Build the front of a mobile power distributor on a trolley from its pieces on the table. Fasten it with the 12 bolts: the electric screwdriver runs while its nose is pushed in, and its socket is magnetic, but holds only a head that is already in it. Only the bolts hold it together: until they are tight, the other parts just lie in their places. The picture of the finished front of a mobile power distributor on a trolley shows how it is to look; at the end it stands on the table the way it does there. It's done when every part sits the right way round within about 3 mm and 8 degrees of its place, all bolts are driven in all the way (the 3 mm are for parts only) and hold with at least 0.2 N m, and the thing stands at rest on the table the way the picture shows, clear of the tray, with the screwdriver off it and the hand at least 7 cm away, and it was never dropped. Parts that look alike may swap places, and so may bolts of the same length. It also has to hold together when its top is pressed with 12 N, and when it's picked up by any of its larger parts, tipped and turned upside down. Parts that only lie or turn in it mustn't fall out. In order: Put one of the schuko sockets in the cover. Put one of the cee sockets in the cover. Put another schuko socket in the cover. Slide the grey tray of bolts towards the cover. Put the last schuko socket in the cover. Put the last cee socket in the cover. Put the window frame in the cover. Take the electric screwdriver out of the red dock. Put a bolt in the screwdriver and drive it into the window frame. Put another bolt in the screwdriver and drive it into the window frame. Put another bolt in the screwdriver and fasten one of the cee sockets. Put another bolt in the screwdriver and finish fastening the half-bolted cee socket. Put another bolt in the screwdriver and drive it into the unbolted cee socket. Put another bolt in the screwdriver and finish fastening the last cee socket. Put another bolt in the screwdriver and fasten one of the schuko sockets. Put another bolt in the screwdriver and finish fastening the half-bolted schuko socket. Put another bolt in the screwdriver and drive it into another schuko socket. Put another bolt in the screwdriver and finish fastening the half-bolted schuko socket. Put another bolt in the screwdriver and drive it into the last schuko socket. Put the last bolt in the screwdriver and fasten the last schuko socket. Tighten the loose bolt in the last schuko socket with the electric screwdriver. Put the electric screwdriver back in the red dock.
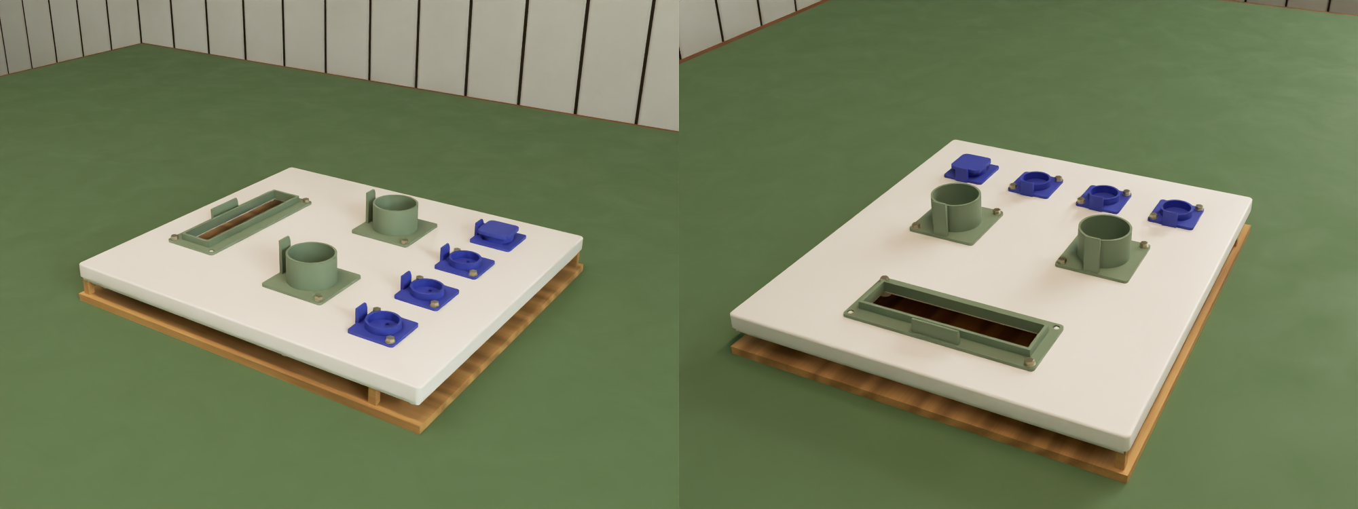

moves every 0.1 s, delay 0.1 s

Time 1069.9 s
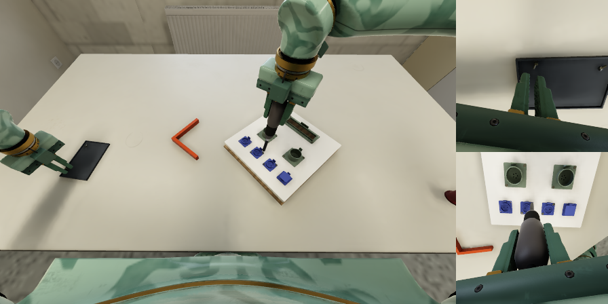C558 R526580325500600499581499442034e594513298 L370622312498600500539500592009e360538246 E500558

hold
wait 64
L499501500
L497502501500498500500
L497504501500497500500
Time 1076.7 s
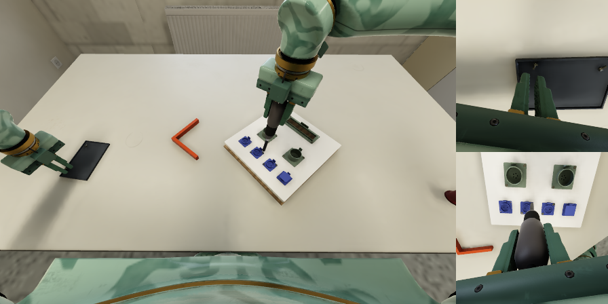C558 R526580325500600499581499442034e594513298 L369623312498600500538500592009e360538246 E500558

L496505502501497500500
L496506501501498501500
L497506500500498501500
L499504500
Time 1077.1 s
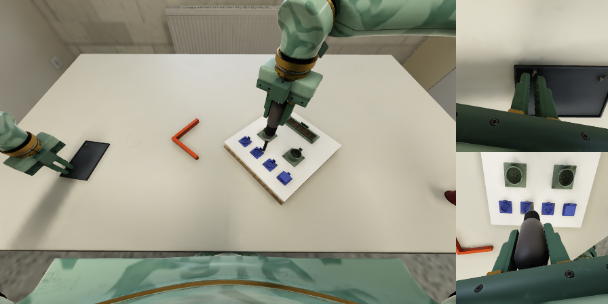C558 R526580325500600499581499442034e594513298 L368625313498600500535500594009e360539248 E500558

L500503500
L500502500
hold
hold
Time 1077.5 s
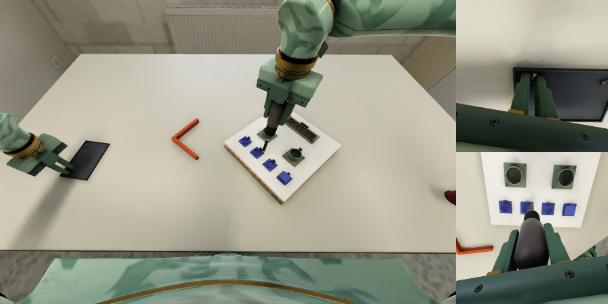C558 R526580325500600499581499442034e594513298 L368626313498600500534500594009e360539248 E500558

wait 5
L500500500500500500503
L500500500500500500503
L501500499500500500495
hold
hold
